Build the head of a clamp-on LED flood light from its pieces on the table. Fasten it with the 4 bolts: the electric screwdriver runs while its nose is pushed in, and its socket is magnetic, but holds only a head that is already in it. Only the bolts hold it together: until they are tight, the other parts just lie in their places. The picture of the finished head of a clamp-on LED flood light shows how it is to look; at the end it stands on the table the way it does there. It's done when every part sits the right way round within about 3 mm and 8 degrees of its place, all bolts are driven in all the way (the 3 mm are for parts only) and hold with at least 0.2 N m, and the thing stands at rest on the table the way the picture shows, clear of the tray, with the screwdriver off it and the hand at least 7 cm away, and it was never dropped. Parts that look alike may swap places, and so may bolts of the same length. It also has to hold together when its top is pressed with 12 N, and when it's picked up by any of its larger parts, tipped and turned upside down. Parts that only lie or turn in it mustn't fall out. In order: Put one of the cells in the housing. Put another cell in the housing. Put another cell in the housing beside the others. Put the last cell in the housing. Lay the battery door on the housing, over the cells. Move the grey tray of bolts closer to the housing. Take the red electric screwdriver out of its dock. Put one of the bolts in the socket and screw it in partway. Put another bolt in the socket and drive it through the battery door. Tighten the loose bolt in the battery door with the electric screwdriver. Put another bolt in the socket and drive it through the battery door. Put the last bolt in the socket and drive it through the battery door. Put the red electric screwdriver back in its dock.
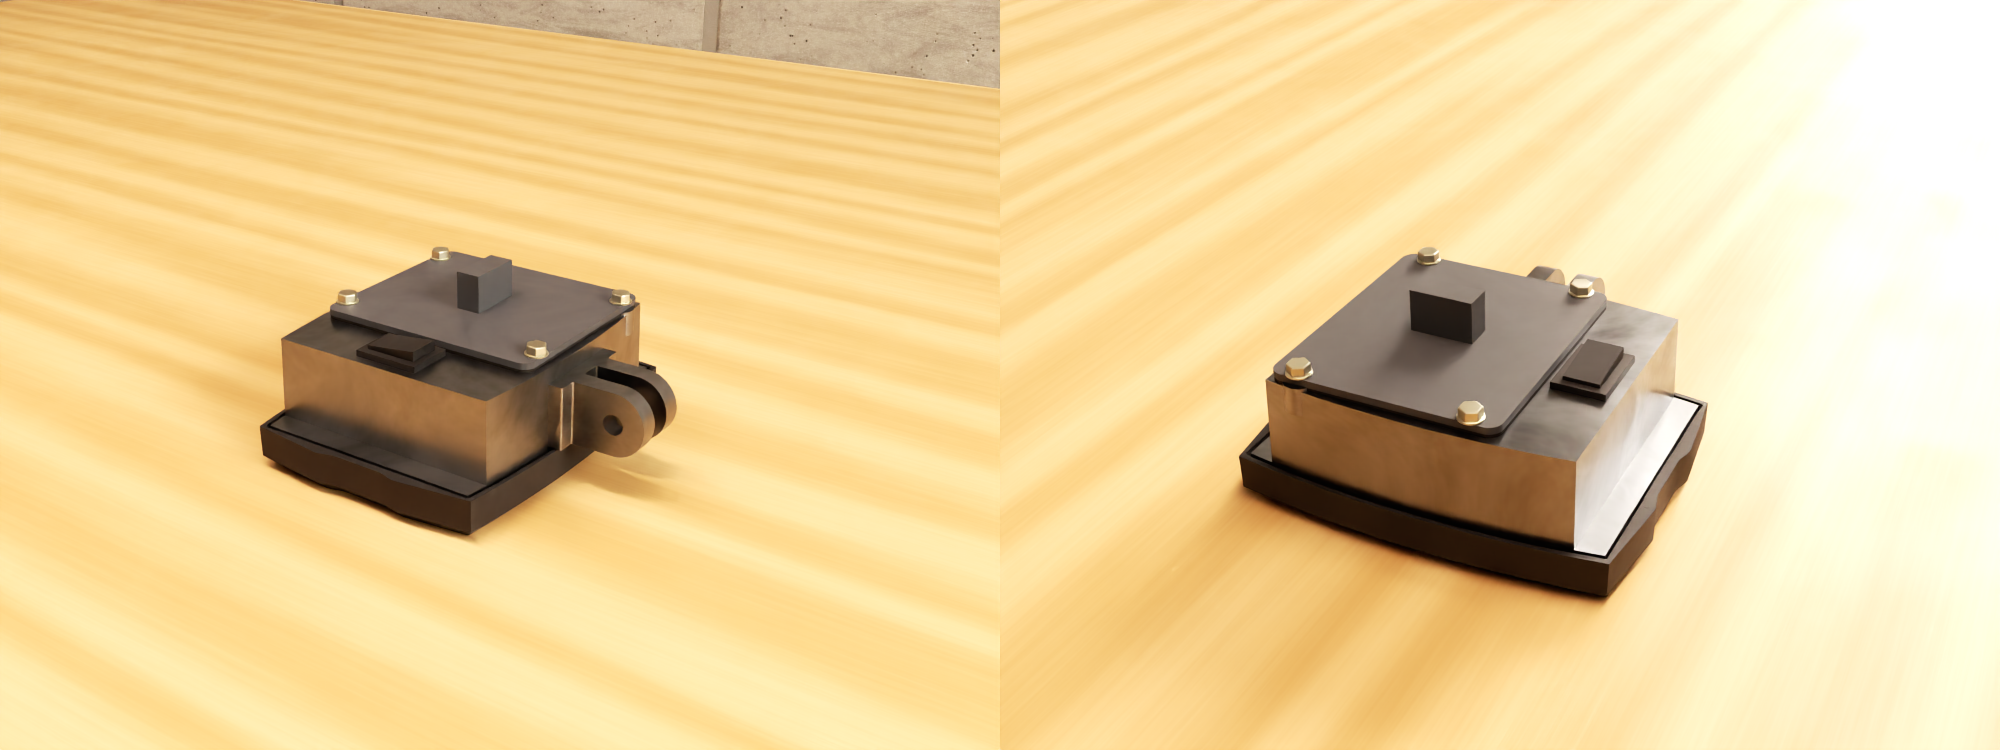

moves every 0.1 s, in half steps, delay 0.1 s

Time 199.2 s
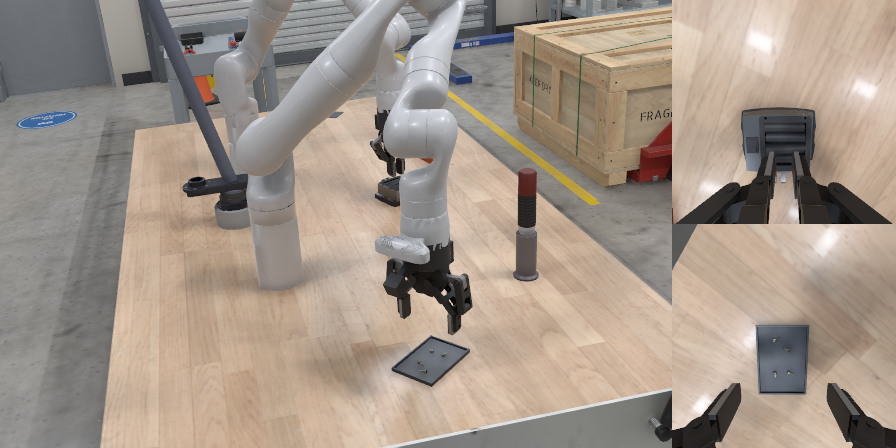C524 R524671518500600500423500563085e537549584 L522670693499600499417499444018e482534729

L500506502
L500510502
L502510502500500498500
L502508500
L500506500
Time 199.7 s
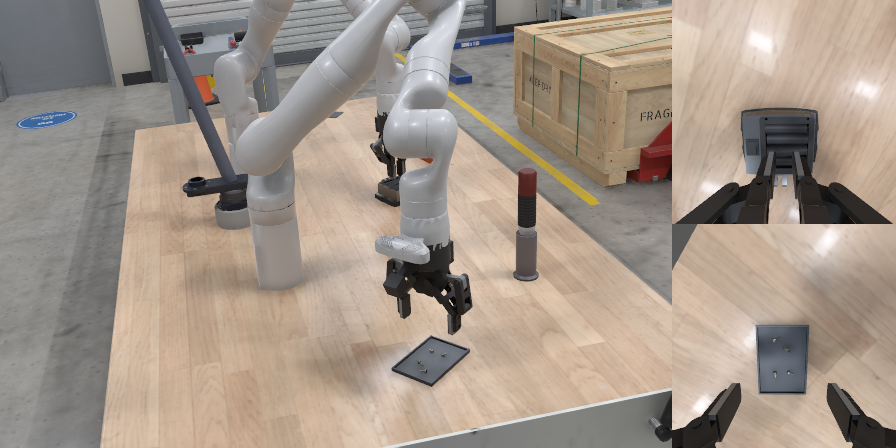C524 R524671518500600500423500563085e537549584 L522672693500600499417500444018e482534728

hold
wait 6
L500504498
L500508498
L500510500502500500500
L500510500
